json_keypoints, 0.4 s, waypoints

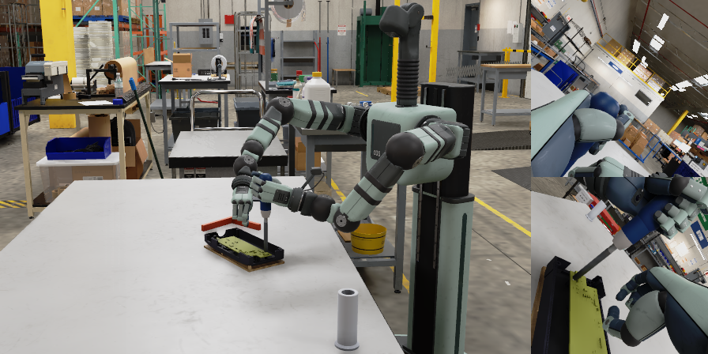R 629 59 86, 16 28 -95, 47 82 32, 4, tips 15 27 90, 15 51 91, 6 37 62, -8 34 56. L 617 82 224, 32 -93 20, -91 -36 -20, 0, tips 31 -54 86, 16 -29 65, 5 -27 63, -7 -23 59. Base. Camera 1300 1561 589, -43 -88 -22, -90 44 -1
{"right": {"points": [609.4, 25.7, 199.3, 623.4, 48.9, 81.7, 634.7, 68.6, 89.4], "thumb": [14.7, 27.5, 90.4], "index": [15.3, 51.5, 91.3], "middle": [5.6, 36.6, 62.5], "ring": [-8.2, 33.7, 55.8]}, "left": {"points": [578.5, 192.9, 199.6, 607.4, 78.1, 221.7, 625.7, 85.2, 225.7], "thumb": [30.7, -53.6, 86.0], "index": [16.3, -29.4, 65.1], "middle": [4.5, -26.7, 62.8], "ring": [-7.3, -23.0, 59.5]}, "base": [0.0, 0.0, 0.000]}

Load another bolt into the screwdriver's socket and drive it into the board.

{"right": {"points": [609.5, 25.6, 199.0, 623.7, 48.6, 81.4, 635.0, 68.3, 89.1], "thumb": [15.1, 27.3, 90.6], "index": [15.3, 51.0, 91.3], "middle": [5.6, 36.6, 62.6], "ring": [-8.2, 34.2, 55.8]}, "left": {"points": [579.1, 193.3, 199.9, 607.6, 78.2, 220.8, 625.9, 85.3, 225.1], "thumb": [28.5, -63.0, 79.9], "index": [17.4, -35.9, 42.7], "middle": [4.7, -35.6, 44.7], "ring": [-8.7, -36.1, 40.6]}, "base": [0.0, 0.1, 0.000]}
